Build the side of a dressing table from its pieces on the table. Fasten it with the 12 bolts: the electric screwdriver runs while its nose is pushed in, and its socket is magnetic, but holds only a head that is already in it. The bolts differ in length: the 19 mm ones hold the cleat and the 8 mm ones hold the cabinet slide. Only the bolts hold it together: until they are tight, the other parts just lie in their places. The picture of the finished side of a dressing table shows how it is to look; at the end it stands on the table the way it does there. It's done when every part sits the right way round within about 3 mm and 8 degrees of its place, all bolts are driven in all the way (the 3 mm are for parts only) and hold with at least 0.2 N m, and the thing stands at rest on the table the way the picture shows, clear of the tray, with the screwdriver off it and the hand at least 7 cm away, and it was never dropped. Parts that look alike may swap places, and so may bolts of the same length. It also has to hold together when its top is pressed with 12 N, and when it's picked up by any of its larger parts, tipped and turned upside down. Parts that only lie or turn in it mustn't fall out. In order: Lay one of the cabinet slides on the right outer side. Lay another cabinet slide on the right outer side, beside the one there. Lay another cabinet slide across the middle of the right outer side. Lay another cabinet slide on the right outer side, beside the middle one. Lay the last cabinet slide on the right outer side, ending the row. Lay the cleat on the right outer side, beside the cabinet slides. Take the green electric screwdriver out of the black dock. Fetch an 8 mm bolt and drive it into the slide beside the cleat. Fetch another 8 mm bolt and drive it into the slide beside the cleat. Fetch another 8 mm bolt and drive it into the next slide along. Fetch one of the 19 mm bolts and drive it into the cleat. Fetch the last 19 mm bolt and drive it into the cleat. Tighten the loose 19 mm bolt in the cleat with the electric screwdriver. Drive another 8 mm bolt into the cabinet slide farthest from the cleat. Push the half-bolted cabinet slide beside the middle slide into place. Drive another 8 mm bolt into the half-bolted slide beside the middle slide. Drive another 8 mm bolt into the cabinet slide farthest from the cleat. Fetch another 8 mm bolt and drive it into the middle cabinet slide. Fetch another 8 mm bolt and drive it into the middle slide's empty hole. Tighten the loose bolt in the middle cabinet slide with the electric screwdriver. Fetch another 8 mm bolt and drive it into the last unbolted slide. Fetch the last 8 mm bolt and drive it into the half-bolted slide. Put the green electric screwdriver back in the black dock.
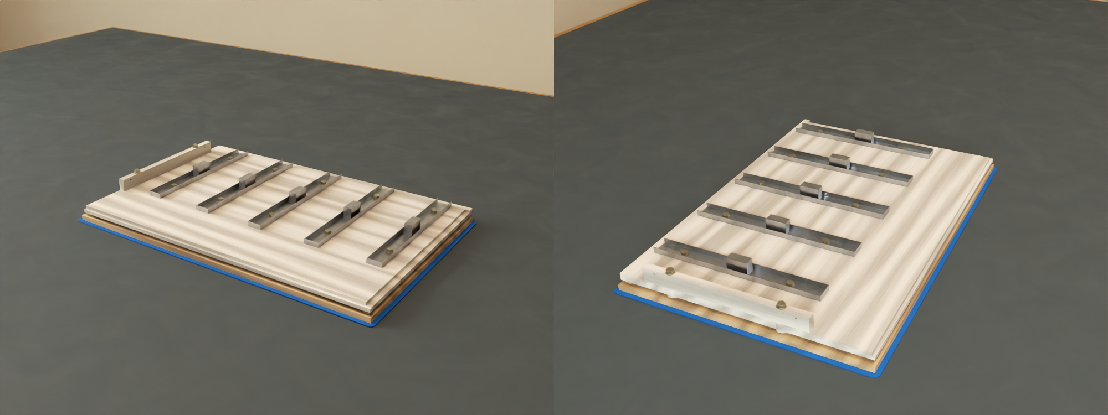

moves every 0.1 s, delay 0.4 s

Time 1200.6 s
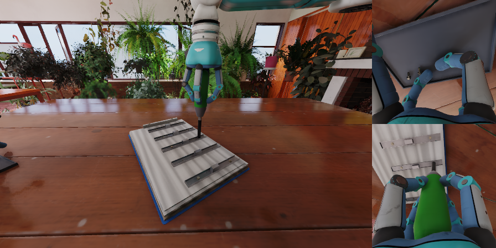C525 R507520332499600501594501465026t500480622i520500622m500519622r479500622e580464326 L371555298499600500598501517011t500512611i596500609m500488611r406500610e368482228 E476525

R501502499t501530480m504461469r539499468
Rt501530480i460499466m504461469r539499468
Rt501530480i460499466m504461469r539499468
R501502499t501530479i460499465m504461468
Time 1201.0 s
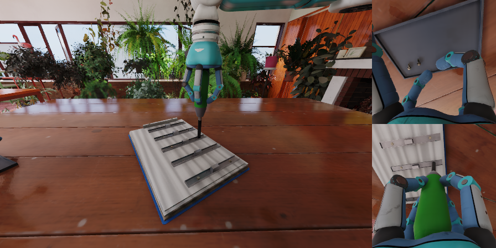C525 R507520332499600501594501465026t500480622i520500622m500519622r479500622e580464326 L372548297499600500598501517014t500514611i596500609m500487611r406500610e367478227 E476525

Rt501530479i460499465m504461468
Rt501530480m504461469r539499468
Rt501530480i460499466m504461469r539499468
R501502499t501530480i460499466m504461469r539499468
